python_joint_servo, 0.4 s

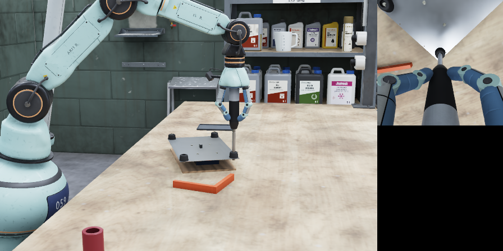R joints -19 27 74 -3 69 -14, 526 183 930, -1 0 -100, 83 56 0, 24, tips 0 -19 146, 18 9 146, -17 11 147. Torso joints 155. Base. Camera 680 -1401 1244, -18 96 -21, 98 18 -1
arm.servo_j([-0.332, 0.472, 1.290, -0.050, 1.199, -0.248])
arm.gripper.move(0.024)
arm.move_thumb(0.000, -0.019, 0.146)
arm.move_index(0.018, 0.009, 0.146)
arm.move_middle(-0.017, 0.011, 0.147)
torso.move(0.155)
base.move(0.000, 0.000, 0.000)

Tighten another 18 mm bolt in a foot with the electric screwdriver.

arm.servo_j([-0.333, 0.478, 1.291, -0.057, 1.198, -0.243])
arm.gripper.move(0.009)
arm.move_thumb(0.000, 0.008, 0.128)
arm.move_index(-0.017, -0.009, 0.118)
arm.move_middle(0.018, -0.010, 0.118)
